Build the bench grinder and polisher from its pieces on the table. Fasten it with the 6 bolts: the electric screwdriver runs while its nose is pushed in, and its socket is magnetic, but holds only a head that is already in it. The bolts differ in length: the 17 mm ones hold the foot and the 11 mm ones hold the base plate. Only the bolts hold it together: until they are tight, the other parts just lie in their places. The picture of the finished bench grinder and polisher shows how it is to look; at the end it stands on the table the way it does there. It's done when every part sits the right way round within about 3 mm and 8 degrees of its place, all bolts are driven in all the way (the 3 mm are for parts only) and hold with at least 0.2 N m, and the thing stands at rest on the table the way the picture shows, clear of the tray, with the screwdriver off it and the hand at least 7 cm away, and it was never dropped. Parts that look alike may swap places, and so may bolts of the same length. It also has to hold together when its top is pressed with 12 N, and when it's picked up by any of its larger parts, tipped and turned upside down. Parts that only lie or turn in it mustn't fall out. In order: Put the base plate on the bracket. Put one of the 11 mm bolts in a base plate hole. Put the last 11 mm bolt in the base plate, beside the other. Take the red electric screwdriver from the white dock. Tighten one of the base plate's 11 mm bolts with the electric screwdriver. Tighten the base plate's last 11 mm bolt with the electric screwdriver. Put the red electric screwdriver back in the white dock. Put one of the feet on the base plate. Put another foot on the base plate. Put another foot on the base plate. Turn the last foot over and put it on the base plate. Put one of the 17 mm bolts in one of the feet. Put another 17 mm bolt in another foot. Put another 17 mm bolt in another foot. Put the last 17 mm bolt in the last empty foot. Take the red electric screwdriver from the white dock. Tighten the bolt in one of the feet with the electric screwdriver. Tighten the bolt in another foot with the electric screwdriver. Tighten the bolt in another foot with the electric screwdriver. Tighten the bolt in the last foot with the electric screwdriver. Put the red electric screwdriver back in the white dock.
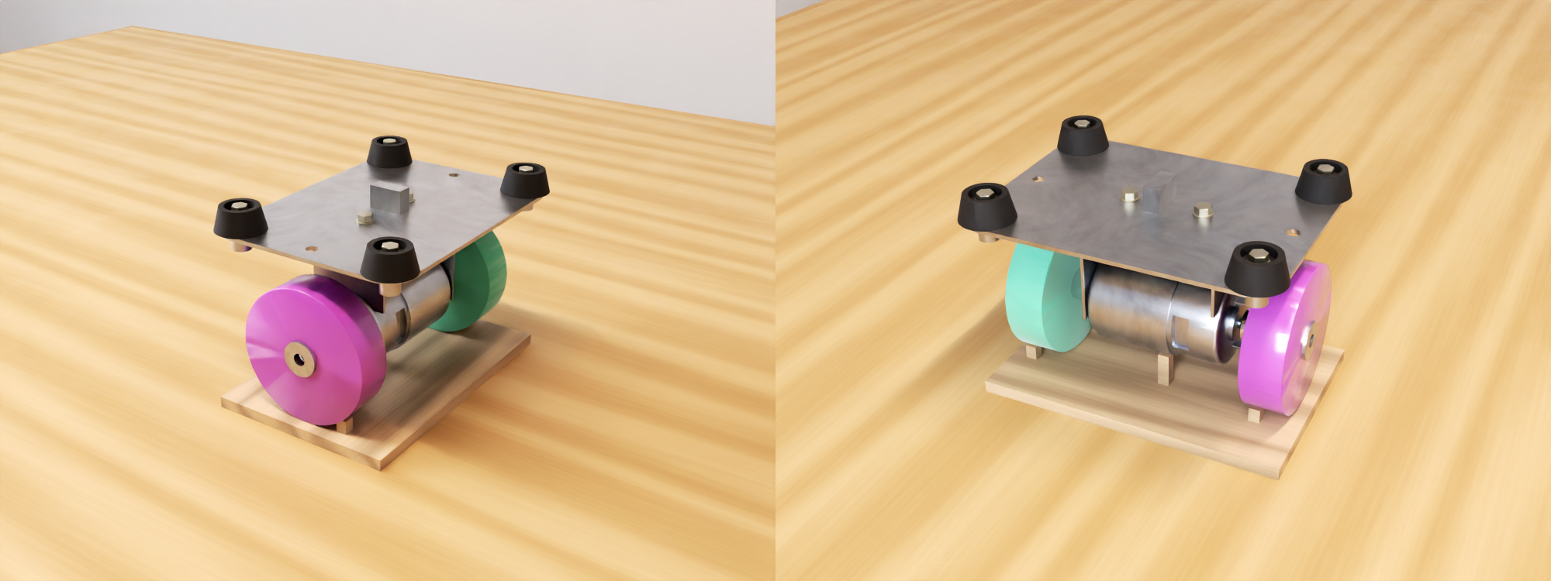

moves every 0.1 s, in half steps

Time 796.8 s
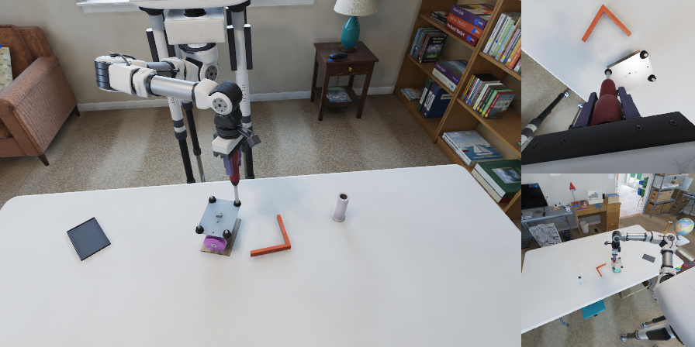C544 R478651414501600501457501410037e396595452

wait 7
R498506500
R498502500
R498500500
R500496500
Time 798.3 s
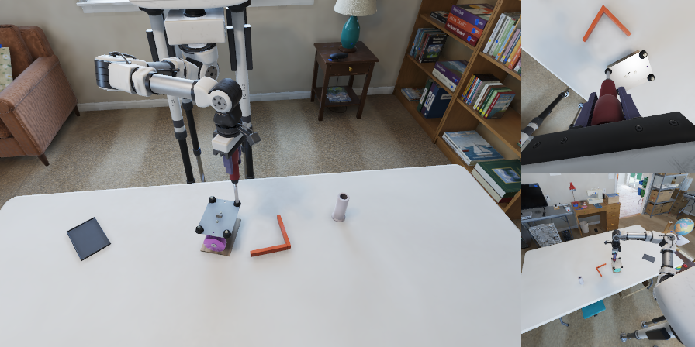C544 R478649414501600501457501410037e396594452

R500492500
hold
hold
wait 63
R498496500
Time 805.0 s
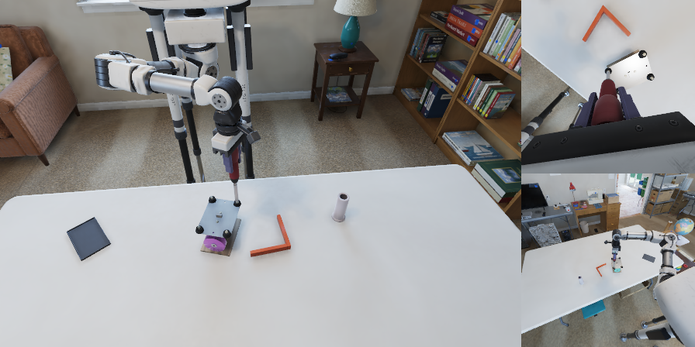C544 R478649414501600501457501410037e396593452

R492492501
R482486505
R467484510
R447482514
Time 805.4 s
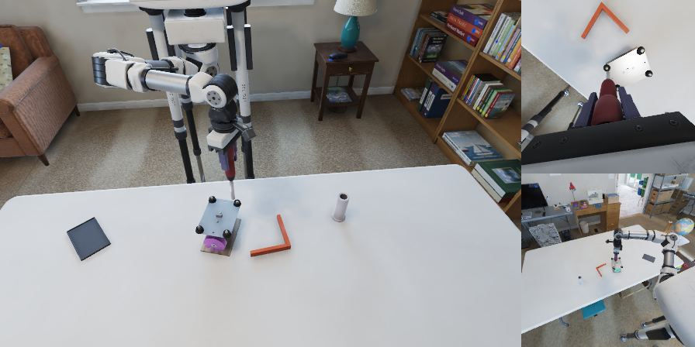C544 R474647415501600501457501410037e393593455

R431482517
R425488517
R433494515
R449498513
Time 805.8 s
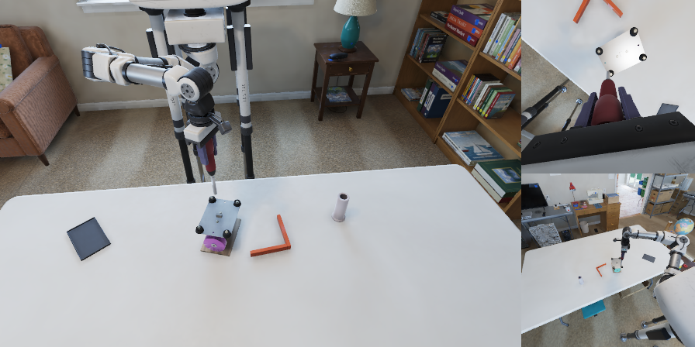C544 R459644418501600501457501410037e381593465

R469500508
R486502503
R494502500
hold
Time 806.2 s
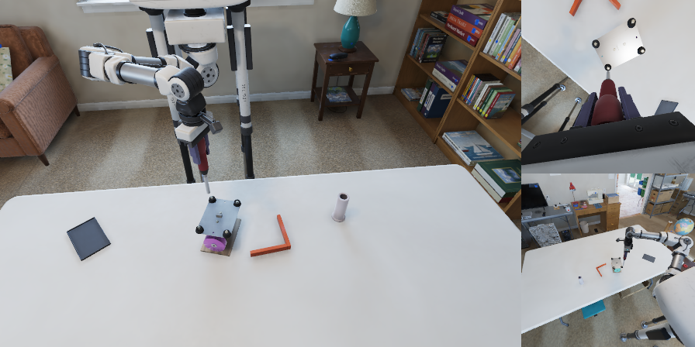C544 R454645419501600501457501410037e378594468

hold
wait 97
R502498498
R506500496
R510502495
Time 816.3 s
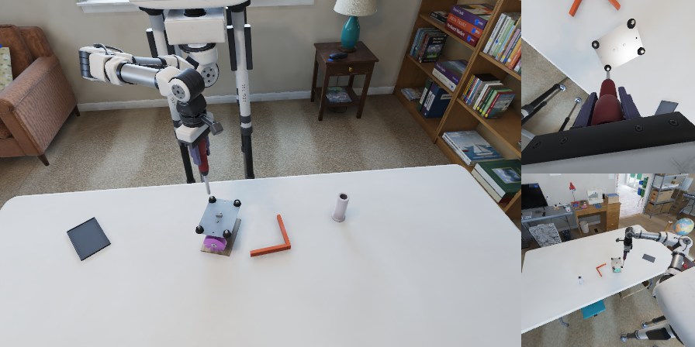C544 R455646419501600501457501410037e379594467

R510504495
R508504495
R504504496
R500504498
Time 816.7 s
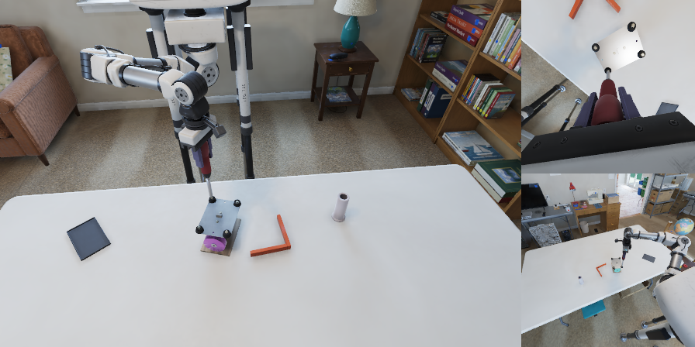C544 R457647418501600501457501410037e380594465

R500502500
R500500502
R500500502
hold
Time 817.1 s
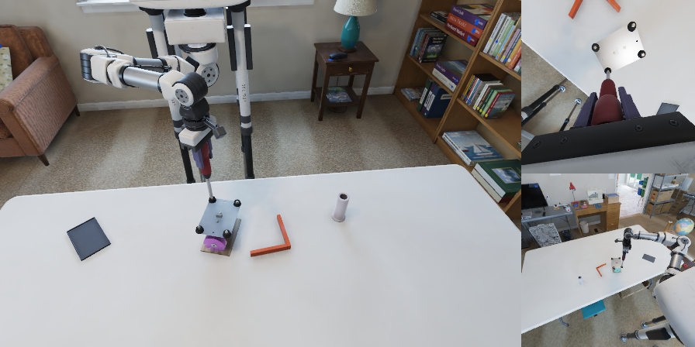C544 R457648418501600501457501410037e380595465

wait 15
R500498500
R500500500
hold
R500500500
R500500500
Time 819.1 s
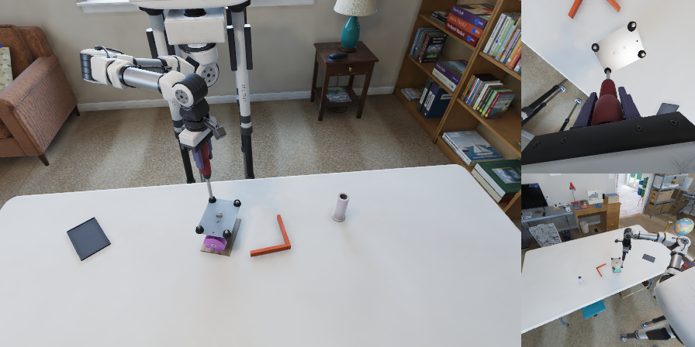C544 R457648418501600501457501410037e380595465

R500502500
hold
R500504502
hold
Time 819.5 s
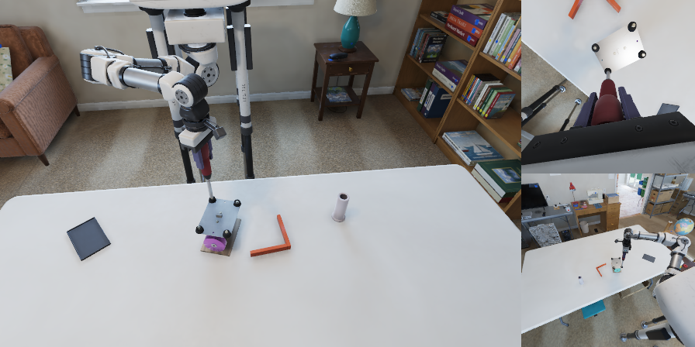C544 R457648418501600501457501410037e380595465

R500506500
R498508498
hold
R498506500
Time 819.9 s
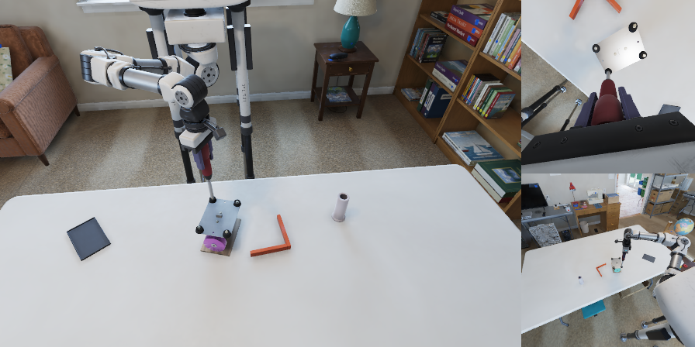C544 R457649418502600501457502410037e379596465

hold
hold
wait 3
R500500498
R500498498
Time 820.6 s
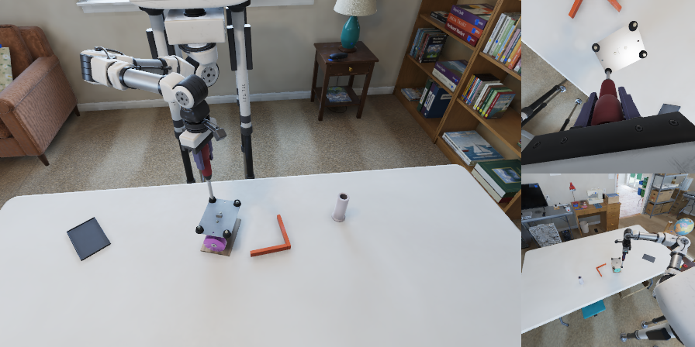C544 R457649418501600501457502410037e380596465

hold
hold
hold
hold
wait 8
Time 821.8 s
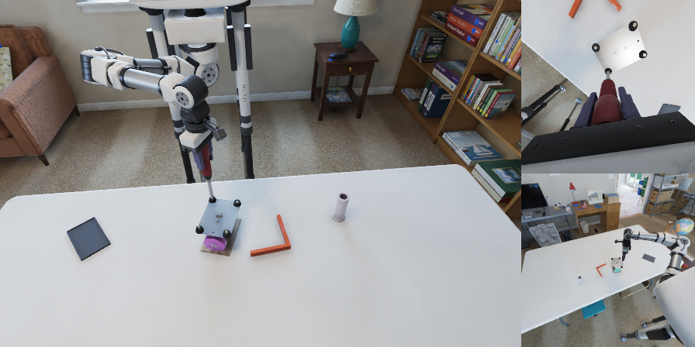C544 R457649418501600502457502410037e380595465

hold
hold
hold
hold
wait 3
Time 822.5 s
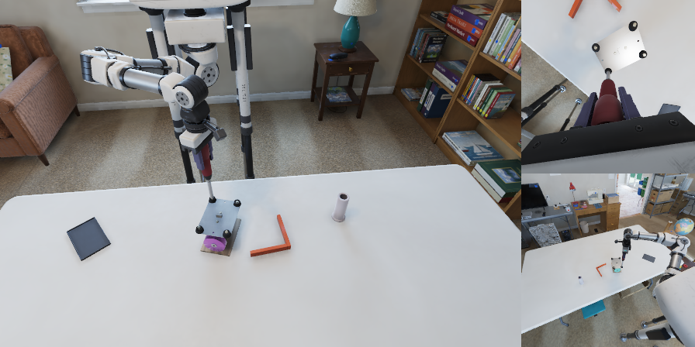C544 R457649418501600502457502410037e380595465

hold
hold
hold
hold
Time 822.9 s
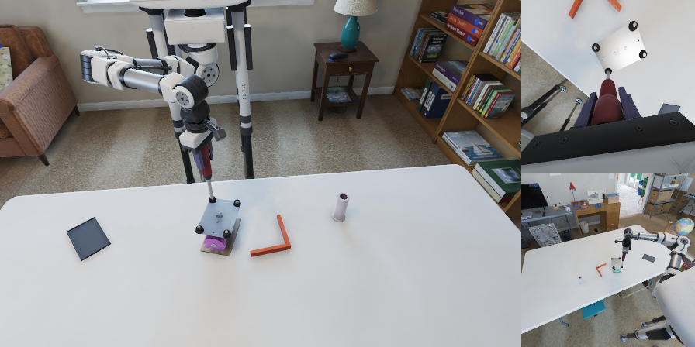C544 R457649418501600502457502410037e380595465

hold
hold
hold
hold
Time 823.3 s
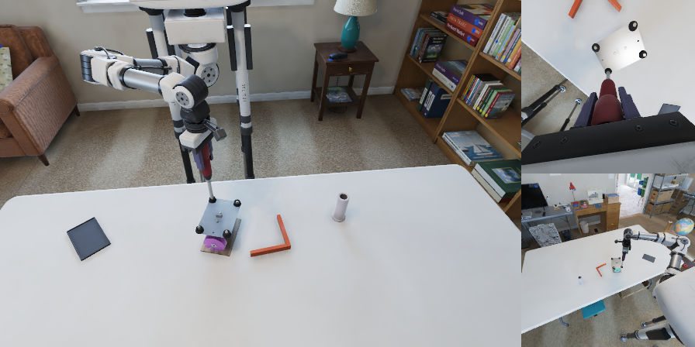C544 R457649418501600502457502410037e380595465

hold
hold
hold
hold
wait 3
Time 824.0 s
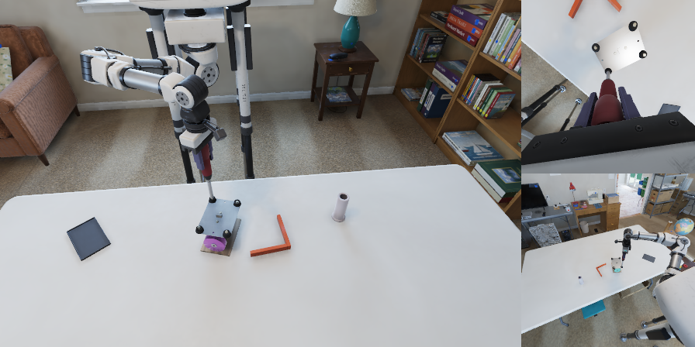C544 R457649418501600502457502410037e380595465

hold
hold
hold
R502498502
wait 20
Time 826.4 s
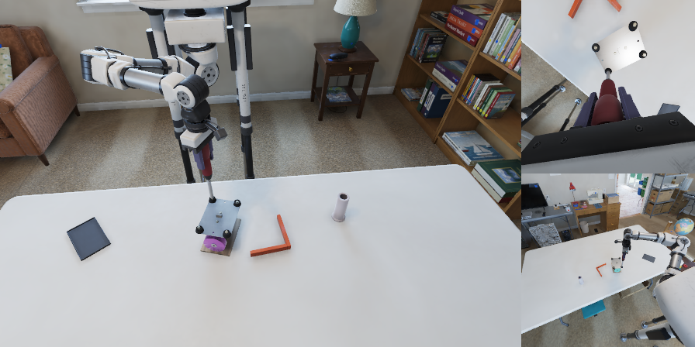C544 R457649418501600501457501410037e380595465

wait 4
R500500500
R500502500
R500506500
hold
R500506500
R500506500
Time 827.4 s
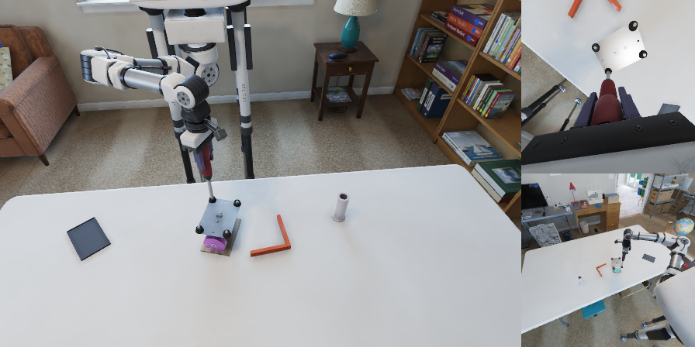C544 R457649418501600501457501410037e380595465

hold
R500506500
R500508500
hold
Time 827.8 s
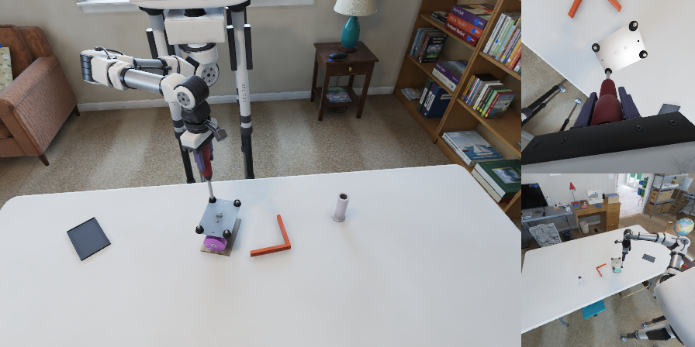C544 R457650418501600501457501410037e380596465

hold
hold
hold
R500506500
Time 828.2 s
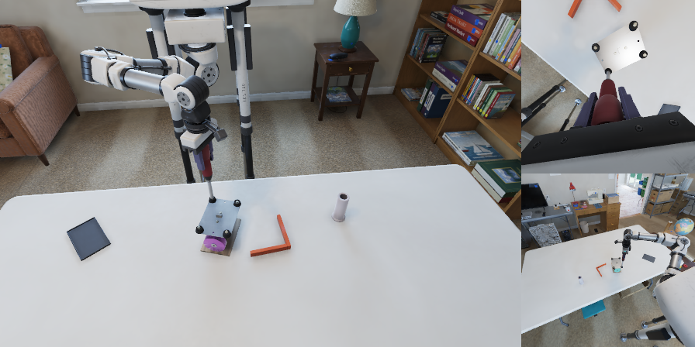C544 R457650418501600501457501410037e380596465

R500508500
hold
hold
hold
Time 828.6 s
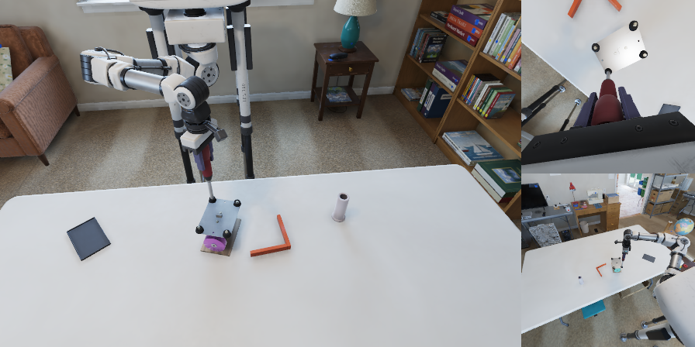C544 R457650418501600501457501410037e380596465

hold
hold
hold
hold
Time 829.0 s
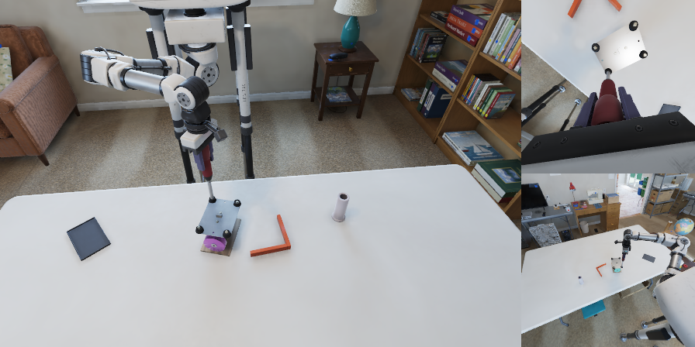C544 R457650418501600501457501410037e380596465

hold
hold
hold
hold
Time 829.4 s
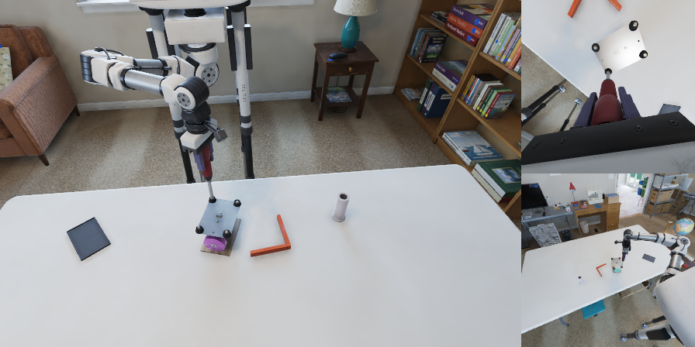C544 R457650418501600501457501410037e380596465

hold
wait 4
R500506500
hold
R500508500
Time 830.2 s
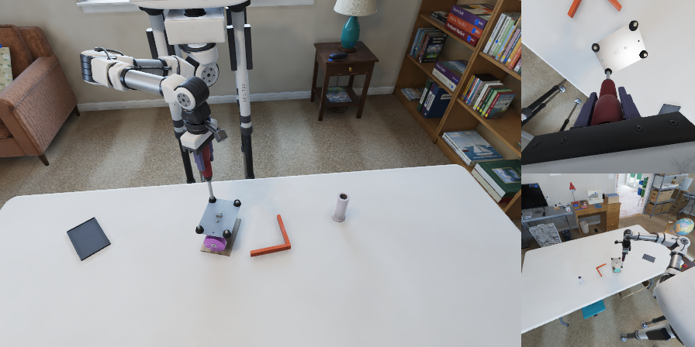C544 R457650418501600501457501410037e380596465

hold
hold
hold
hold
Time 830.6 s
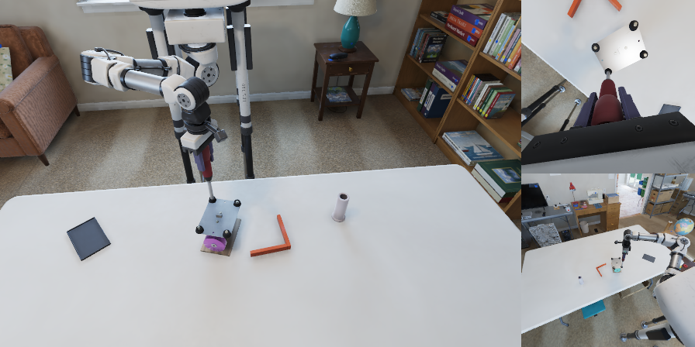C544 R457651418501600501457501410037e380596465

R500508500
hold
hold
hold
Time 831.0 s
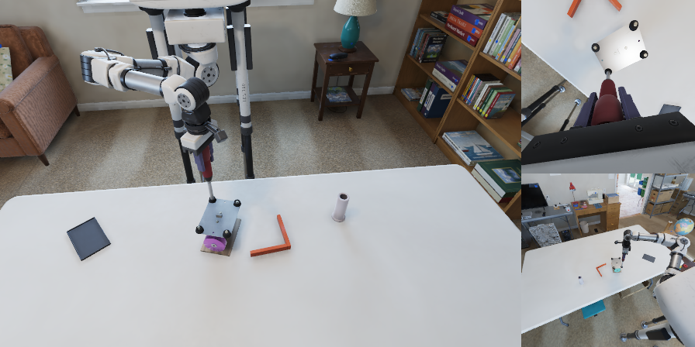C544 R457651418501600501457501410037e380596465

hold
R500508500
hold
hold
